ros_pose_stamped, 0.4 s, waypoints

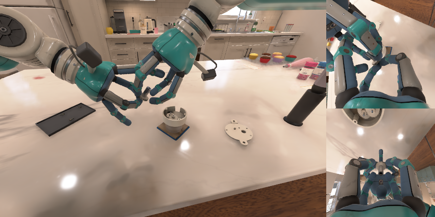R 402 8 146, 0 61 -80, -71 56 43, 36, tips 0 -25 123, 24 0 123, 0 24 123, -24 0 123. L 400 22 123, 0 -83 -56, -100 0 0, 0, tips 0 6 111, 75 0 122, 0 -7 111, -76 0 122. Base. Head -5 35. Camera 165 -7 264, 82 -7 -58, -8 -100 0
right_pose: {position: {x: 0.4016, y: 0.0077, z: 0.1464}, orientation: {x: -0.363, y: 0.875, z: 0.295, w: 0.123}}
right_gripper: {position: 0.0358}
right_thumb: {thumb_x: 0.0000, thumb_y: -0.0248, thumb_z: 0.1229}
right_index: {index_x: 0.0241, index_y: 0.0000, index_z: 0.1227}
right_middle: {middle_x: 0.0000, middle_y: 0.0244, middle_z: 0.1229}
right_ring: {ring_x: -0.0242, ring_y: 0.0000, ring_z: 0.1228}
left_pose: {position: {x: 0.4003, y: 0.0215, z: 0.1225}, orientation: {x: 0.626, y: -0.625, z: 0.331, w: 0.329}}
left_gripper: {position: 0.0000}
left_thumb: {thumb_x: 0.0000, thumb_y: 0.0059, thumb_z: 0.1109}
left_index: {index_x: 0.0752, index_y: 0.0000, index_z: 0.1218}
left_middle: {middle_x: 0.0000, middle_y: -0.0070, middle_z: 0.1109}
left_ring: {ring_x: -0.0756, ring_y: 0.0000, ring_z: 0.1217}
base: {forward: 0.0000, left: 0.0000, turn_left: 0.000}
head: {pan: -0.085, tilt: 0.612}

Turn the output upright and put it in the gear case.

right_pose: {position: {x: 0.4015, y: 0.0076, z: 0.1467}, orientation: {x: -0.363, y: 0.875, z: 0.295, w: 0.123}}
right_gripper: {position: 0.0261}
right_thumb: {thumb_x: 0.0000, thumb_y: -0.0207, thumb_z: 0.1229}
right_index: {index_x: 0.0201, index_y: 0.0000, index_z: 0.1227}
right_middle: {middle_x: 0.0000, middle_y: 0.0194, middle_z: 0.1230}
right_ring: {ring_x: -0.0202, ring_y: 0.0000, ring_z: 0.1228}
left_gripper: {position: 0.0001}
left_thumb: {thumb_x: 0.0000, thumb_y: 0.0020, thumb_z: 0.1086}
left_index: {index_x: 0.0755, index_y: 0.0000, index_z: 0.1221}
left_middle: {middle_x: 0.0000, middle_y: 0.0021, middle_z: 0.1029}
left_ring: {ring_x: -0.0756, ring_y: 0.0000, ring_z: 0.1216}
head: {pan: -0.082, tilt: 0.612}
